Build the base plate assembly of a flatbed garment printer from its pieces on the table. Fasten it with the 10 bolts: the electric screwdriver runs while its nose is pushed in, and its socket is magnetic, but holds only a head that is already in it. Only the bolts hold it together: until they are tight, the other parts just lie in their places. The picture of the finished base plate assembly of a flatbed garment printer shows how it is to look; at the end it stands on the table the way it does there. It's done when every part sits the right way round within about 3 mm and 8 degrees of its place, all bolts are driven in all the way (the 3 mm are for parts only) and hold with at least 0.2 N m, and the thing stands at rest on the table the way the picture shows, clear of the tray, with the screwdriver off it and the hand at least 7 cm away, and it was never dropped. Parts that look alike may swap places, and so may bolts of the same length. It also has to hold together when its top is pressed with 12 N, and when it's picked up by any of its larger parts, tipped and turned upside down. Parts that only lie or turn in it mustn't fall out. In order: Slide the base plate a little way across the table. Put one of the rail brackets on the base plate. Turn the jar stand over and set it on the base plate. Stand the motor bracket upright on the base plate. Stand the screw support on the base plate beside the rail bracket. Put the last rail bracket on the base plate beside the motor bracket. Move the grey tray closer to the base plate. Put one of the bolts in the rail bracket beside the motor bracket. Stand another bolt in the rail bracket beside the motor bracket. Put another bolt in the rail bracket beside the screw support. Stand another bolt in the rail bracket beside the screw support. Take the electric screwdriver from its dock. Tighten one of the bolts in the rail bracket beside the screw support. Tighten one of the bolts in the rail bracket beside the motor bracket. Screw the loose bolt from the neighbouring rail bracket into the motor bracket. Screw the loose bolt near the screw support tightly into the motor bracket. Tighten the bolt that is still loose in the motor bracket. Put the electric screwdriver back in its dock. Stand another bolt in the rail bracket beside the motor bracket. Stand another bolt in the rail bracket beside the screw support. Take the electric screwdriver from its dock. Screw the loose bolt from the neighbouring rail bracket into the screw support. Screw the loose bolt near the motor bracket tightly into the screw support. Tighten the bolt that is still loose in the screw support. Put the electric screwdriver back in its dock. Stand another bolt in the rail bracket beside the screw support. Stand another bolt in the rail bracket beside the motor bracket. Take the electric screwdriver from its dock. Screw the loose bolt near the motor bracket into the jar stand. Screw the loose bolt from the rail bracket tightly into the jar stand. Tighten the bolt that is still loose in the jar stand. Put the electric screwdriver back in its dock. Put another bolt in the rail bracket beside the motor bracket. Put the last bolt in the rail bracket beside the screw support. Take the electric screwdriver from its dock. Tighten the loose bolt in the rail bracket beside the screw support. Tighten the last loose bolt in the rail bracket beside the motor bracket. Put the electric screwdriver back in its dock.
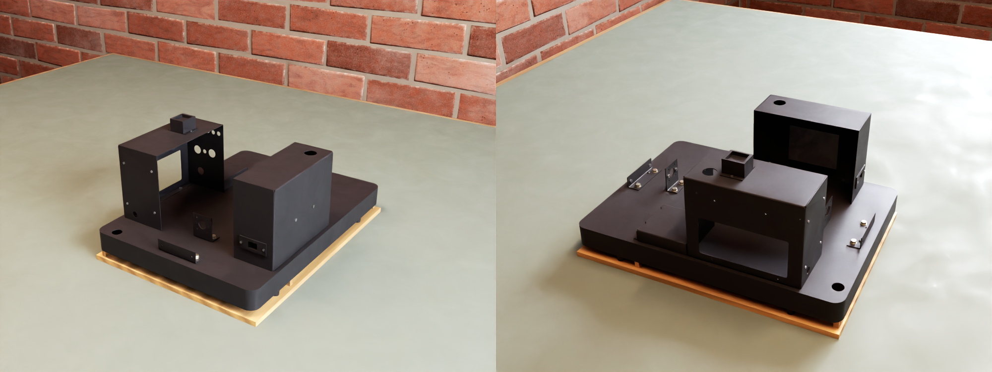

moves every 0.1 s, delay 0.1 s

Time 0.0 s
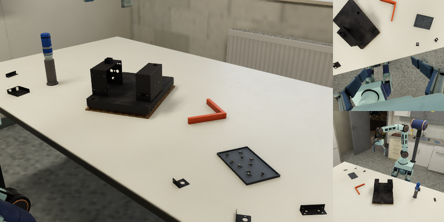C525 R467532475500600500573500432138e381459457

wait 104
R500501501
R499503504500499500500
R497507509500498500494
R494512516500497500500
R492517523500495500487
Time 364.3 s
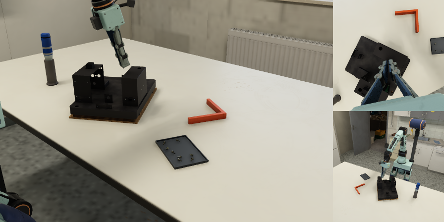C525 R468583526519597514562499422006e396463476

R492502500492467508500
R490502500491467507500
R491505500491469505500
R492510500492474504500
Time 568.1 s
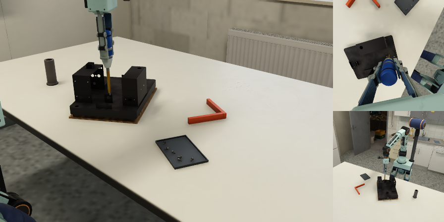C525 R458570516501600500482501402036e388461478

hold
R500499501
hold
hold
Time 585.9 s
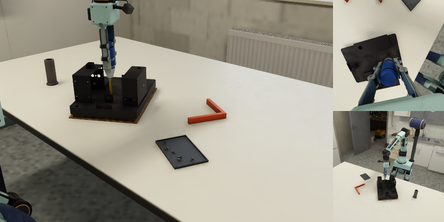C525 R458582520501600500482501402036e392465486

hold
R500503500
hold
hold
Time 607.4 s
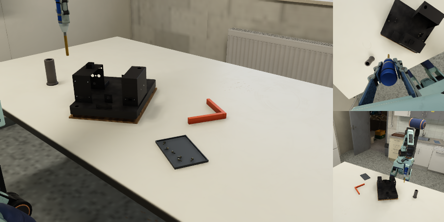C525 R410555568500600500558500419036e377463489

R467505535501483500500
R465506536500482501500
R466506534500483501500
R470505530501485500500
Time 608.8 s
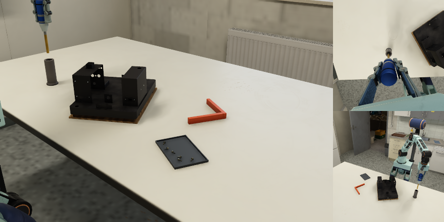C525 R386560592500600501586500449036e373473507

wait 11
R500502499
R500506500
R500513500
R500519500
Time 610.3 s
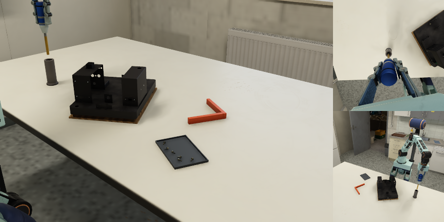C525 R386563592500600501586500449036e373474507

R500518499
R500512499
R500506500
hold
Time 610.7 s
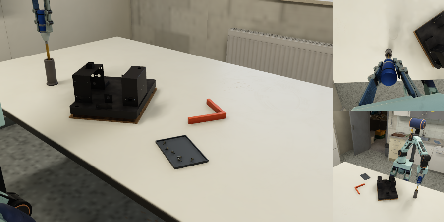C525 R386570592500600501586500449036e373475508

hold
hold
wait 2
R500502500
R500506500
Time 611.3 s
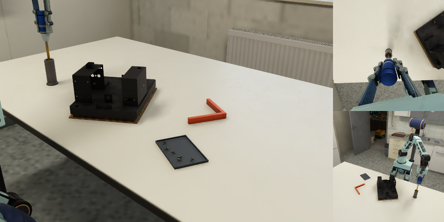C525 R386570592500600501586500449036e373475509

R500513499
R500519499
R499525499
R499528499
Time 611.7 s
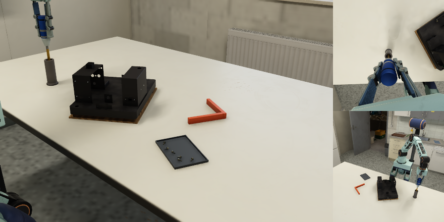C525 R386578592500600500586500449036e373477511

R500525499
R501520500
R500516500e497506507
R500511500
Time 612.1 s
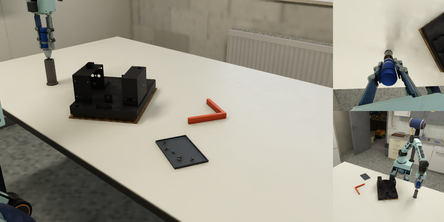C525 R386588592500600500586500449036e373479514

R500506500
R500503500
R500501500
hold
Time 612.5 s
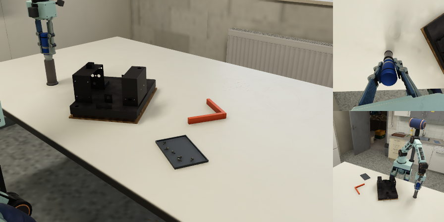C525 R386591592500600501586500450036e372480515

hold
hold
hold
R499501499500500500522
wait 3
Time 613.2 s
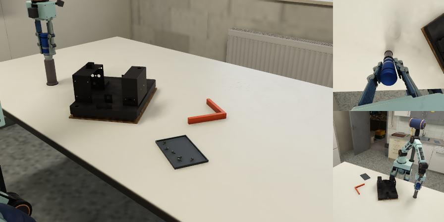C525 R386591592500600501586500450053e372480515

R501500500
hold
hold
hold
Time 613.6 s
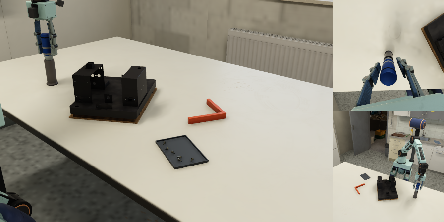C525 R386591592500600501586500450058e372480515

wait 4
R500496500
R500491500
R500483500
R499477500
R499469501
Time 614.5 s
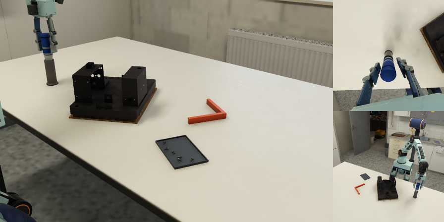C525 R386586592500600501586500450058e372478512

R499464501
R500465501
R500470500
R500478500
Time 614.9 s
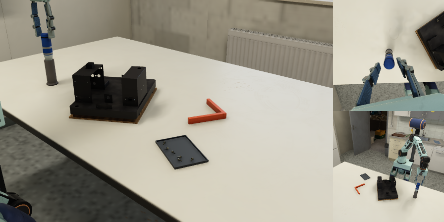C525 R385571592500600501586500450058e372475508

R501486500
R501493500
hold
hold
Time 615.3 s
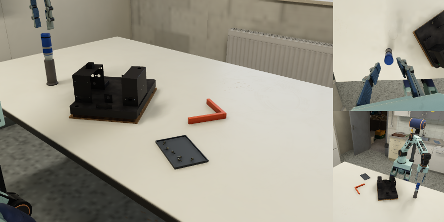C525 R386565592500600501586500450058e372474507

hold
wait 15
R500498499
R502495499
R506494496500502500503
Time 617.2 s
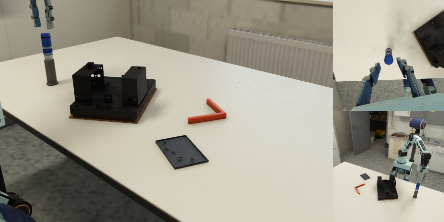C525 R386564592500600501586500449058e372474507

R511494491500504500503
R518495484500506500496
R526499477500509500500
R532504472500511500491
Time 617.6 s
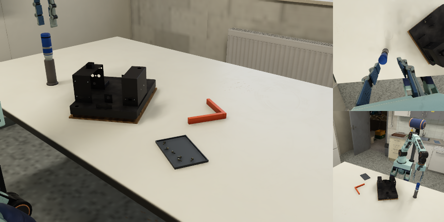C525 R394563585500600501581500442054e374470502

R535507469499512500500
R535508468499512500497
R536508467500512500500
R536509466500513500500
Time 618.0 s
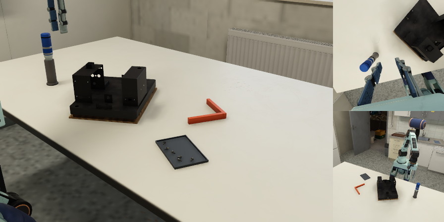C525 R411567569500600501567501426049e378466494

R536509467499513500500
R535510468499512500495
R536510467500512500500
R535509466500512499500
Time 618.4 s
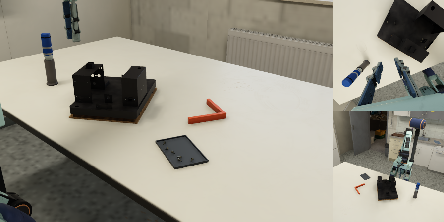C525 R425571557499600501554501416044e382464489

R534509465499512499500
R533509465499512500495
R534509465500513500500e507500496
R534509465500513500500
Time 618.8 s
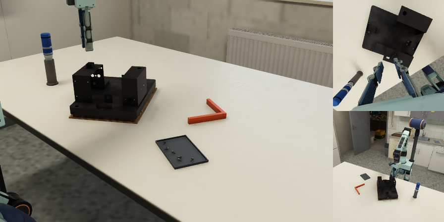C525 R440574541500600501537501407039e386463486

R534509465499512499500
R535508465499512499495
R532508465500512500500
R531509464500512500500
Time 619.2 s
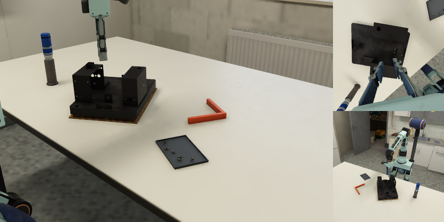C525 R455578526500600501519501402034e391464485

R530509463500512499497
R530509462500513499494
R530508462499513500500
R531509464499512500500
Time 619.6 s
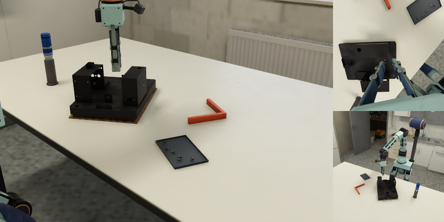C525 R468582509500600501500501400028e398466485

R530511465500512500500
R529514464500512499495
R529517463500512499500
R528520463500511499500
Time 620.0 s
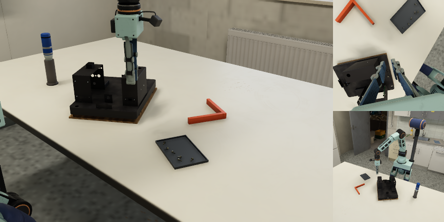C525 R481588494500600501482501402023e409470485

R527521464499511499500
R525522465499511500496e528517502
R526524464500511500500
R526525464500511499500
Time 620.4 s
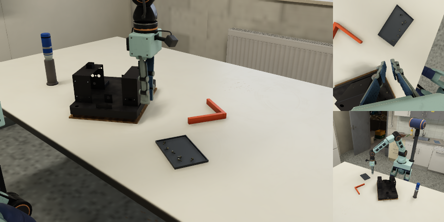C525 R493598478499600500466500406019e422478485

R525524464500511499500
R524523465500511499495
R524523465500510499500
R522521469500510499500
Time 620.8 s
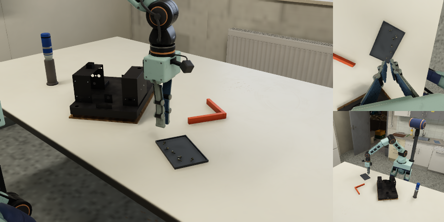C525 R504609462500600500451500413014e435488480

R519518474500509499500
R515513480499506499500
R510508487499504499500
R506504493500502499503
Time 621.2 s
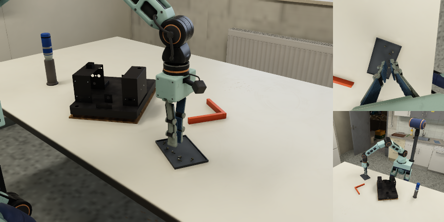C525 R511615453500600500442500419014e442495476

hold
hold
R500500501500500500496
hold
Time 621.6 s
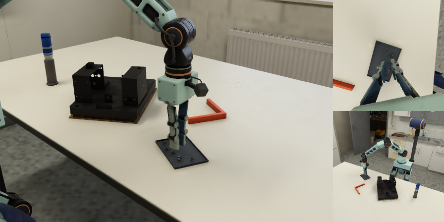C525 R511615452500600500442500419013e443496476

hold
hold
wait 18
R500501500
R499503500
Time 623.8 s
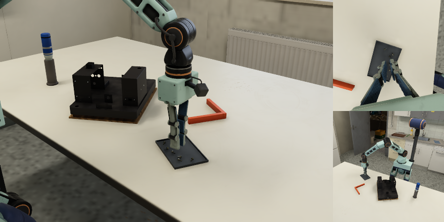C525 R511615452500600500442500419013e443496476

R497505501500501500500
R496508502
R497510503500501500500
R497511503
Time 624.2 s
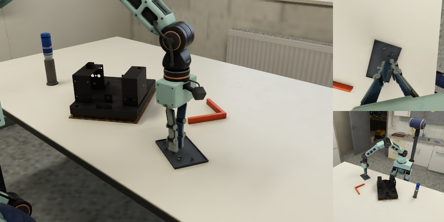C525 R510619453500600500440500420013e443497476

R498510502
R499507501
R500504500
R500502499
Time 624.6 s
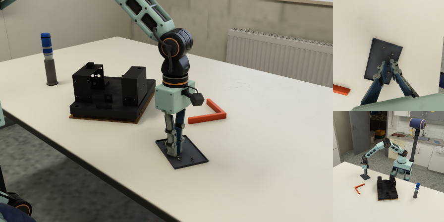C525 R510622454500600500440500420013e444498477

hold
hold
hold
R500500500500500500495
hold
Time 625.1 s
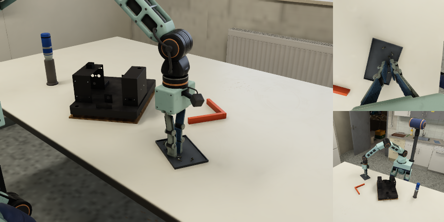C525 R510622453500600500440500420007e444498476

hold
R500500500500500500497
hold
hold
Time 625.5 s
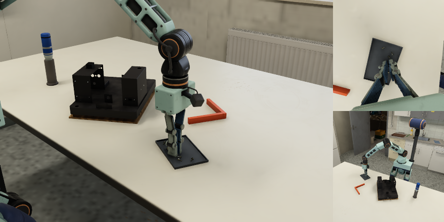C525 R510622453500600500440500420006e444498476

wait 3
R500498500
R500494500
R500487502
R499481506
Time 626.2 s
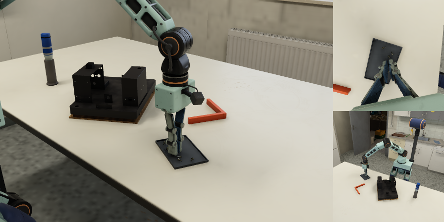C525 R510618454500600500440500420006e443497477

R496476514e486487512
R491473521499501500500
R487473529
R485475535500501500500
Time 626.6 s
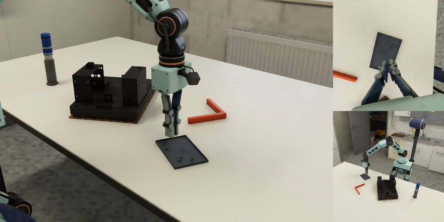C525 R505607464501600500440500420006e435489482

R483477540
R483477542500501501500
R483478542500501501500
R482478541500501501500
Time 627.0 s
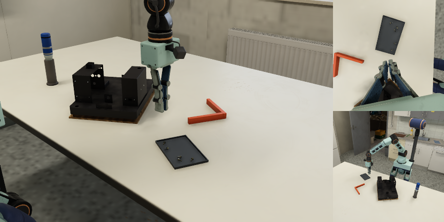C525 R499598481501600500439501421006e424482489

R481478540500501501500
R483478542500501500500
R483480542500501500500
R482482542
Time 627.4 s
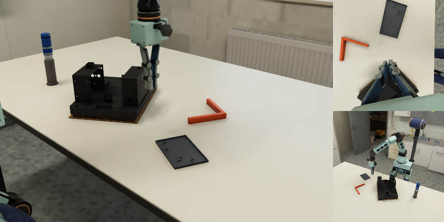C525 R491588499501600500437500422006e413477494

R482487543500501501500
R481493545500501501500
R482498543
R484500537501501500500
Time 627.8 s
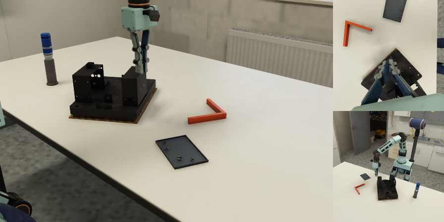C525 R481584520501600500436500423006e405476499

R488501528501501500500
R492501519
R495501510
hold
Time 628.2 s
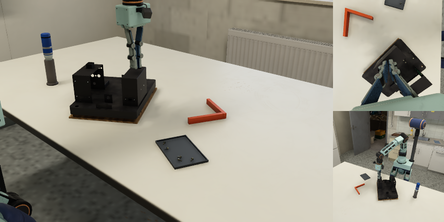C525 R478585527501600500436500423006e403477502

R500500501
hold
hold
hold
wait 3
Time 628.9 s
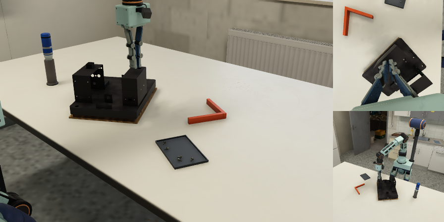C525 R478585527500600500436501423006e403477502

R499501500
R499504500
R500507501
R501509501
R501509501e501506506
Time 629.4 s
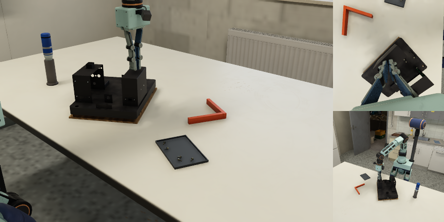C525 R478587527500600500436501423006e403478503

R500507500
R500504500
hold
R500502500
hold
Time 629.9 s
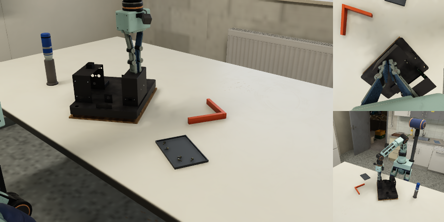C525 R478589527500600501436501423006e403479504

hold
R500502500499500500506
hold
R500502500500500500500
hold
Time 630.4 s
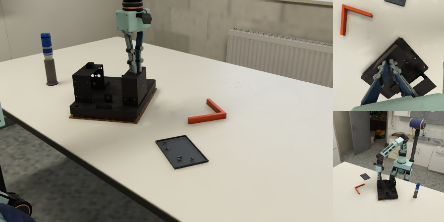C525 R478589527500600500436500423012e403479504

hold
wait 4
R500501500
R500499500
R500497500498500498500
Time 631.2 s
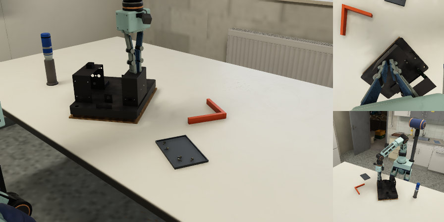C525 R478589527500600500436500423013e403479504

R499494501496500495500
R498493502494500492503
R497494502491500489503
R497497502487501486495
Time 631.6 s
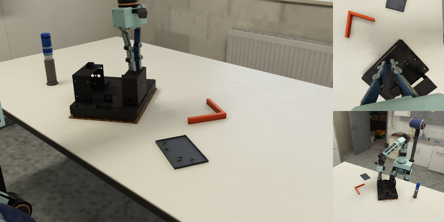C525 R478586528514598489435501424016e396478507

R497499504485501483500
R497500504484500482493
R496500503483500481500
R496500503483500481500
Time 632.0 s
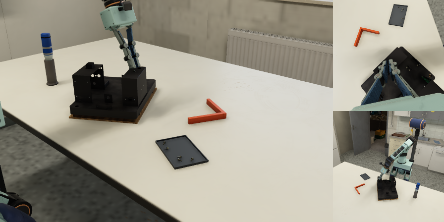C525 R476586529537588469435500424007e379485519

R496501503484500481500
R496502503484500481500
R496502503484500481503
R497501503484500481493
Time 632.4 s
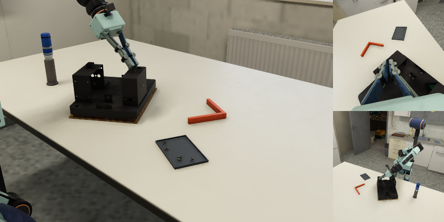C525 R474586531561561449435501424009e361504532

R497502503484500481500
R497503503485500483500
R498502503487500486500
R499502502490500489500
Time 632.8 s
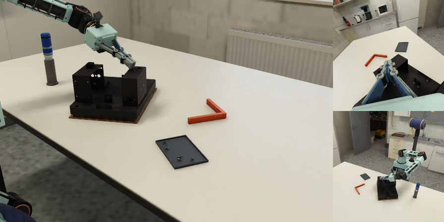C525 R473587532571536440435501424000e350527539

R499502501493500492500
R499501500496500496500
hold
hold
